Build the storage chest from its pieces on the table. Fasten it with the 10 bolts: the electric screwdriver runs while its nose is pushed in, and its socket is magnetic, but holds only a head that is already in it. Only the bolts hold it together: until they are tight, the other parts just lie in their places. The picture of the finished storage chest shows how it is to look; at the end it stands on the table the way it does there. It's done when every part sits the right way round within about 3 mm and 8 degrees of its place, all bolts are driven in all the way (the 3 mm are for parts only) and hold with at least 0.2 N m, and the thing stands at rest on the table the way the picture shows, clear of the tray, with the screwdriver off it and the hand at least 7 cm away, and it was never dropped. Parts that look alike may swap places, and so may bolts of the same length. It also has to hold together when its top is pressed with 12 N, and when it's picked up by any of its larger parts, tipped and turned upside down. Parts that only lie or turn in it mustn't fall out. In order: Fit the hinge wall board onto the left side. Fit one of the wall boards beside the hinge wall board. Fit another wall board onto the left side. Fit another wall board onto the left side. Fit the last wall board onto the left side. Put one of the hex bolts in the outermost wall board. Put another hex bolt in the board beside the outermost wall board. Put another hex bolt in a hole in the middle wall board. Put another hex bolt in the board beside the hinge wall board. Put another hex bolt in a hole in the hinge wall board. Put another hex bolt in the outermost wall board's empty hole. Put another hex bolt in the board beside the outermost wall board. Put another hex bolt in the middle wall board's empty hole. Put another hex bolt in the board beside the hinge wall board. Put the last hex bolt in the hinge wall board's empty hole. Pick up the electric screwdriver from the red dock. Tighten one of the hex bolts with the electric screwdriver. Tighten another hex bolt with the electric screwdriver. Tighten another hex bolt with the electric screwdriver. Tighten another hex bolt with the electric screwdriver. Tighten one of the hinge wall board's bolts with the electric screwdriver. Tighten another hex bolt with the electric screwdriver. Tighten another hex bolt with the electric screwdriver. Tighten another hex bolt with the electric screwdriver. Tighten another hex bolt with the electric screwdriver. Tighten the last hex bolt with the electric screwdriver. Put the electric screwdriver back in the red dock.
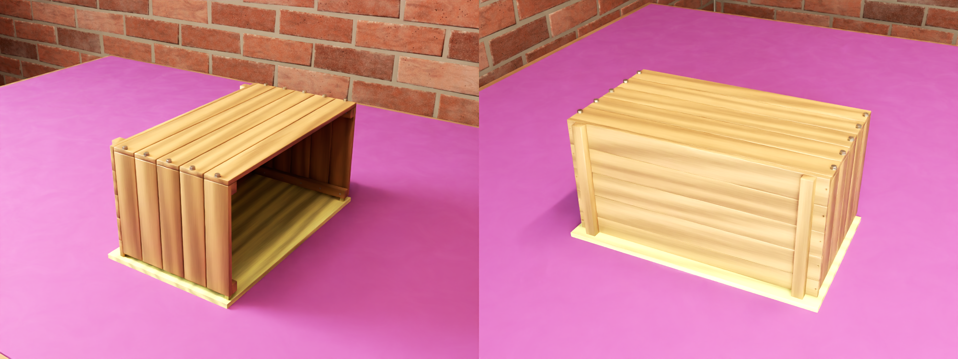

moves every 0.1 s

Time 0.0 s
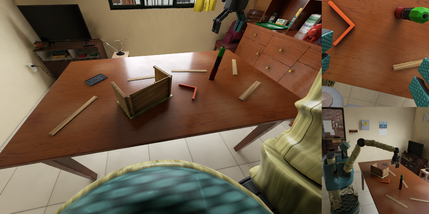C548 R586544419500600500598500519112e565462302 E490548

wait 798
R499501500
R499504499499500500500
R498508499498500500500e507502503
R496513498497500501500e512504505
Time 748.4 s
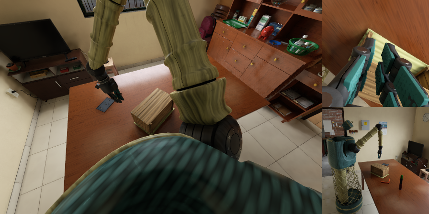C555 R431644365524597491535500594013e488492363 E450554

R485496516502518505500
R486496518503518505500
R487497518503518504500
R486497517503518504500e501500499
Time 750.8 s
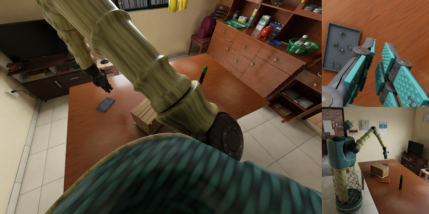C555 R399657401510598518588500453013e443504335 E450554

R491515505505518497500
R491517505505518497500
R491518505505518497500
R491518504504518496500
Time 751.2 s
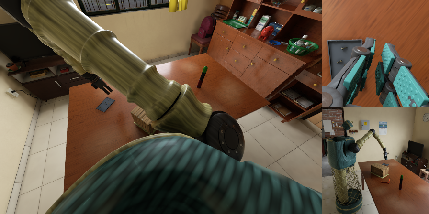C555 R395663403518596521575500434013e431516328 E450554

R491517504504518496500e479532491
R491516505504518496500
R491516506504518496500e489530505
R491516506503518496500
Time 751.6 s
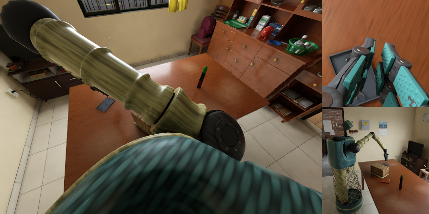C555 R391672405531593518551500414013e424530327 E450554

R493517506503518496500
R492518505502518495500
R490517505502518495500e494540510
R491518507502518495500
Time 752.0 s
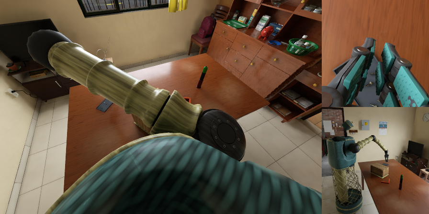C555 R388678408541590512529500404013e421546330 E450554

R492519507501518495500
R491519506501518495500
R490519505501517495500
R490519505500516496500
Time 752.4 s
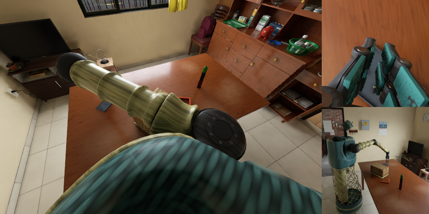C555 R383687410551586499499500400013e421566337 E450554

R491518504500514497500
R494516504500511497500
R496514502500508498500
R498510501500505499500
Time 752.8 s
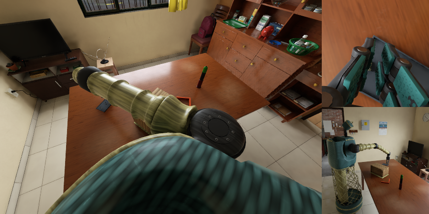C555 R380693411553584491484500401013e425585343 E450554

R499506499
R500503500
hold
R500500500
hold
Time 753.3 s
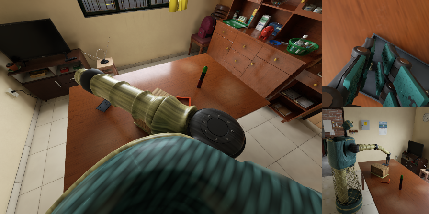C555 R380695411553584491483500401013e426588344 E450554

hold
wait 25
R502501499
R503502499
R503504500
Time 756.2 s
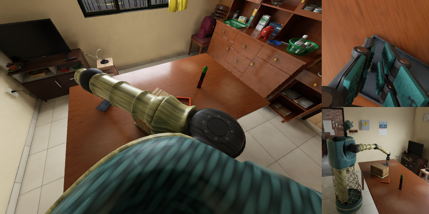C555 R381695411553584491483500401013e426587344 E450554

R502505500
R502506500
R500504500
R500503499
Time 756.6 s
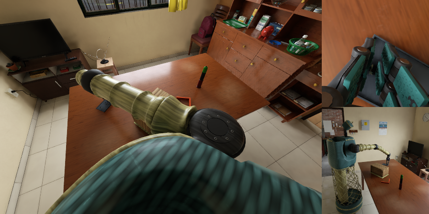C555 R381697411553584491483500401013e426589344 E450554

hold
R501501499
hold
hold
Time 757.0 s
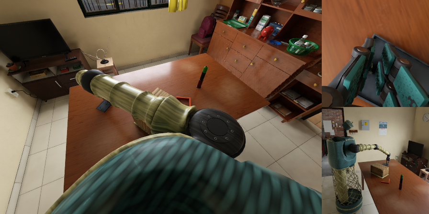C555 R381698411553584491483500401013e426589344 E450554

hold
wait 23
R501501499500500500493
R501501499500500500493
R501501499500500499493
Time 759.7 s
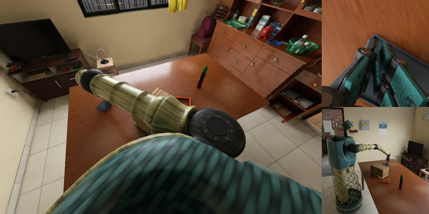C555 R381698411553584491483500401006e426589344 E450554

R500501500
hold
hold
hold
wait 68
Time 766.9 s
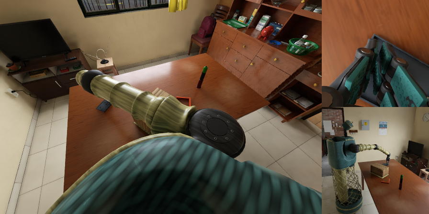C555 R381698411553584491483500401006e426590344 E450554

R501498499500499501500
R502494498500497501500
R504488497500494502500
R505482495500491503500
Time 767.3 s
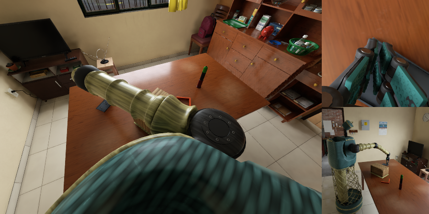C555 R383695410552585494490500401006e424582342 E450554

R506477493500487504500e486449478
R508476492500484505500
R509477492500483506500
R510480492500483506500
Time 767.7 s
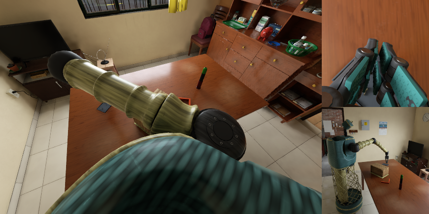C555 R386688407545589506513500401006e419562333 E450554

R510478493499483506500e506449492
R509479492498482506500e512451499
R510480492498482506500
R510479492498483505500
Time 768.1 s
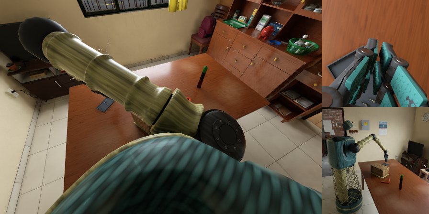C555 R390678404535593514536500407006e422539329 E450554

R510481491497483505500
R510481492497482505500
R511481494497482505500e521463508
R510481493496483505500
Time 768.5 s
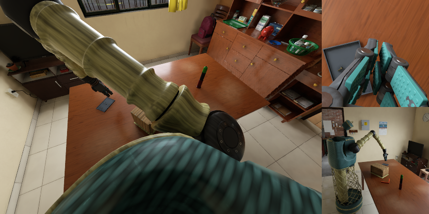C555 R395669401522596518562501422006e429523330 E450554

R510481493495483504500
R510483492495483504500
R510483493495483504500
R510482493495483504500
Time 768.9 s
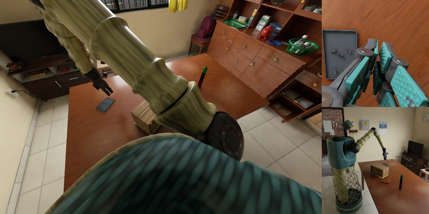C555 R399661398511598516580500440006e440509335 E450554

R510482492495483503500e529476514
R511483491494482503500
R510483490494482503500
R511483491494483502500
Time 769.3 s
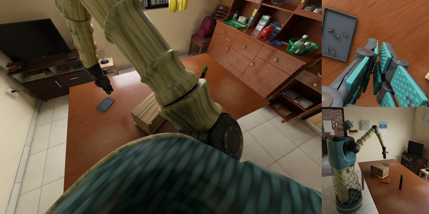C555 R404653394503599510593501464006e454499343 E450554

R512485490494483501500
R512487489493482501500
R512487489493482501500
R512489489493483501500
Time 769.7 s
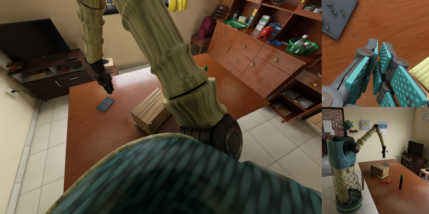C555 R409648389500600501599500490006e468493351 E450554

R512489489494483501500
R511490487494483500500
R511490486494483499500
R512491486493482499500
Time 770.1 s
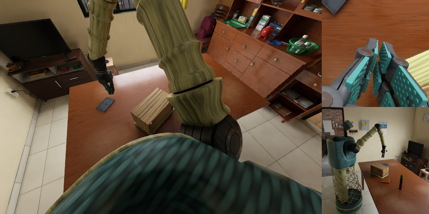C555 R414643384501600493599500516006e480491358 E450554

R513493486493482498500
R513495486494482498500
R512496485494483498500
R513497483494483497500e516505513
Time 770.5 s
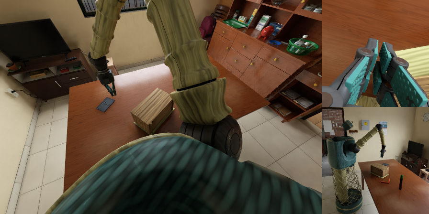C555 R419641378506599486592500538006e489492363 E450554

R514498483494482497500
R514500485494482497500
R514501485495483496500
R513501482495483496500
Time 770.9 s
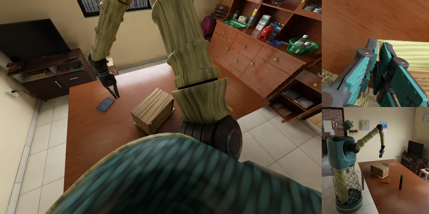C555 R426641371516597480577500564006e493494367 E450554

R513501481495482496500
R514501482496482495500
R514502482496483495500
R514503482496483495500e495503500
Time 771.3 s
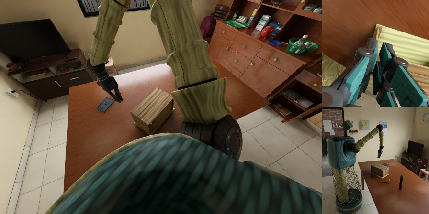C555 R431642364526594480560500580006e492494367 E450554

R514503482497482494500
R514504481497482494500
R513504481497483494500
R514505480498483494500e487502495
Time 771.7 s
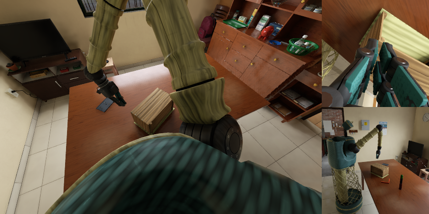C555 R438644355540590486534500594006e487495365 E450554

R515506480498482494500
R515507481498482494500
R515507482499483494500
R514507481499483494500
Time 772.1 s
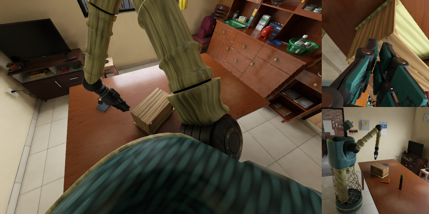C555 R445647347551586496508500600006e480495361 E450554

R515508480500482494500
R516509480500482494500e473502484
R516509481501482494500
R515509482501483494500
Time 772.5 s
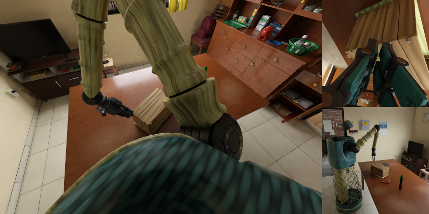C555 R452651339557581511481500598006e469496354 E450554

R516509482501483493500e471505479
R516509483502482494500
R517510483502482495500
R516510482503483495500e466508471
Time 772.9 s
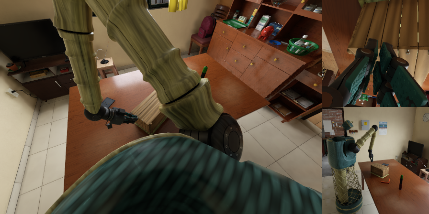C555 R459655332559576529456500590006e456497343 E450554

R516511481503483494500
R517511482503483494500
R516510485503485496500e473515478
R514510488502487497500
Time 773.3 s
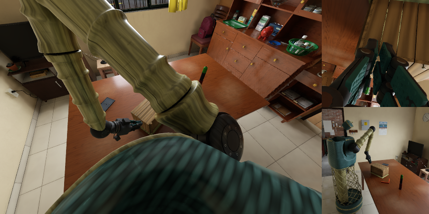C555 R466660326556570544438500578006e441503331 E450554

R511510493502490498500e481515486
R508510496501493498500
R504507498
R503504500501499500500
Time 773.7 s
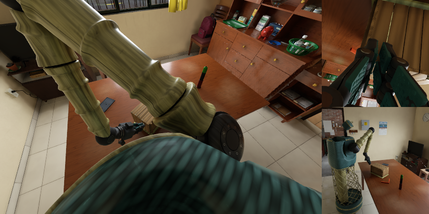C555 R469664324552568552430500571006e435509326 E450554

hold
hold
hold
hold
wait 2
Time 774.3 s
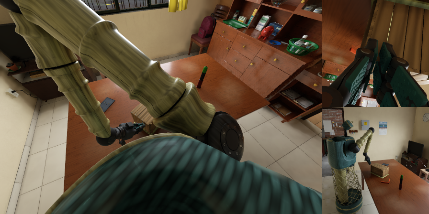C555 R469664324552567552430500571006e434509325 E450554

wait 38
R501500501
R502500503
R504501506
R506501508
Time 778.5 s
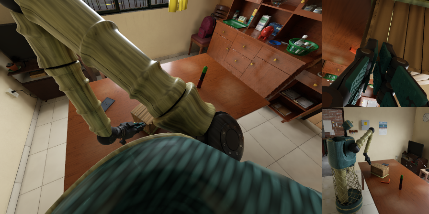C555 R470664325552567552430500571006e434509326 E450554

R506501508
R505502508
R503502505
R501503501
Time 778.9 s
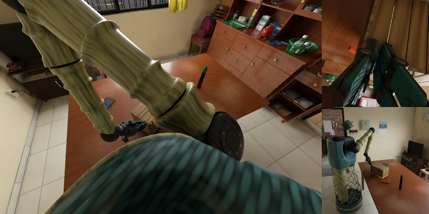C555 R472665328552568552430500571006e435510327 E450554

R500503500
R500502500
hold
hold
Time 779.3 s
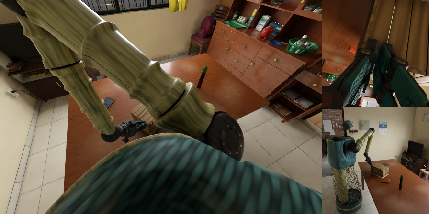C555 R473666328553567552430500571006e434511327 E450554

hold
hold
hold
hold
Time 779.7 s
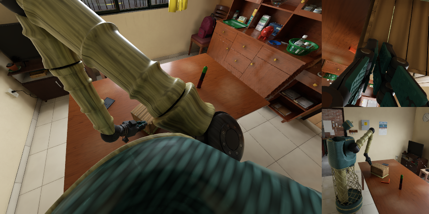C555 R473666328553567553430500571006e434511327 E450554

hold
hold
hold
hold
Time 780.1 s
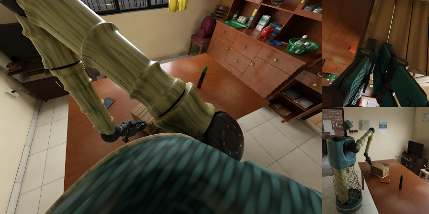C555 R473666328553567553430500571006e434511327 E450554

hold
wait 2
R500500500
R500499499
hold
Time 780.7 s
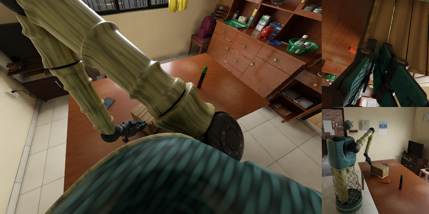C555 R473666328552567552430500571006e434510327 E450554

hold
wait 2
R500501500
hold
hold
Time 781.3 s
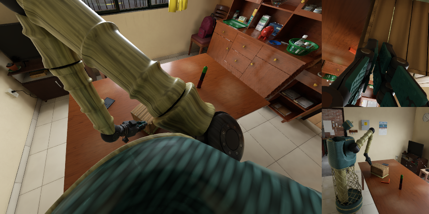C555 R473666328552567552430500571006e434510327 E450554

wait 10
R499501499
hold
R500501499
hold
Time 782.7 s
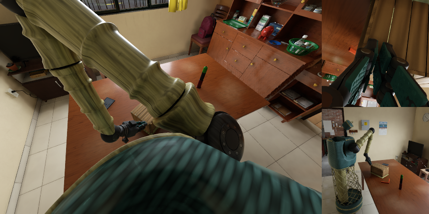C555 R472666328552567552430500571006e434511327 E450554

hold
hold
hold
hold
hold
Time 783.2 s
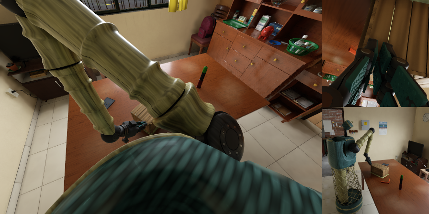C555 R473666328552567552430500571006e434511327 E450554

hold
hold
hold
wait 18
R500501500
